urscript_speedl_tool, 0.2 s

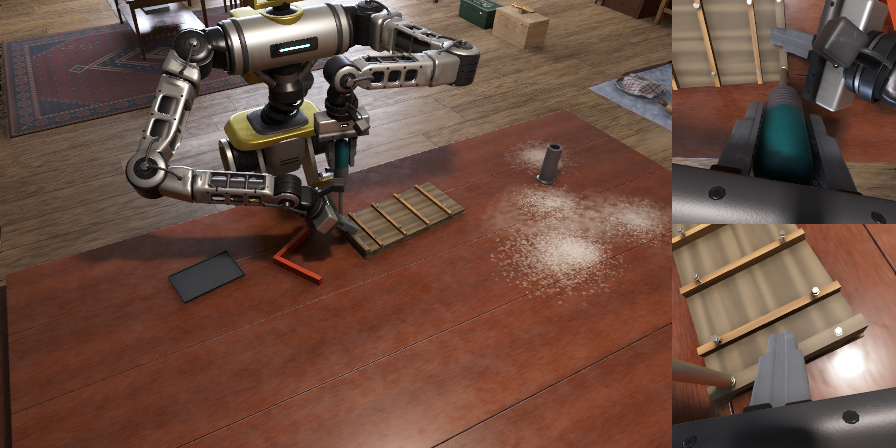R 34 835 962, 68 70 21, 30 0 -95, 0. L 8 670 1000, 0 100 0, -97 0 -26, 34. Base. Camera 880, 0 65 76, 100 1 0

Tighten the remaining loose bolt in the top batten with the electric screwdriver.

speedl(in_tool([0.000, 0.000, 0.000, 0.00, 0.00, 0.00]), a=5) # right
rq_move(255) # right
speedl(in_tool([-0.001, 0.000, 0.005, 0.00, 0.00, 0.00]), a=5) # left
rq_move(254) # left
set_base([0.000, 0.000, 0.00])
